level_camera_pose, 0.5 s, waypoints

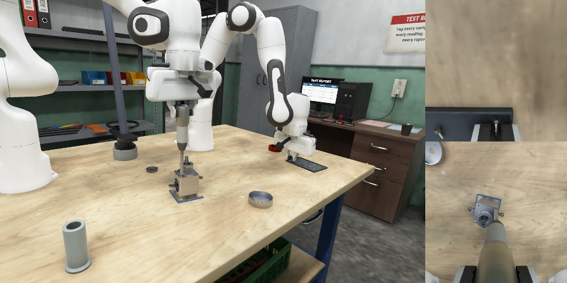R -76 118 675, 0 100 0, -75 0 -66, 37. L 373 368 1058, 0 100 0, -57 0 82, 10. Camera 389, 1 28 96, 100 -5 0
R481530419500600500425500434037 L593592514500600500443500582010

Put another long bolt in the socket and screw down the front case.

R481532419500600500425500434000 L594592513500600500443500582010
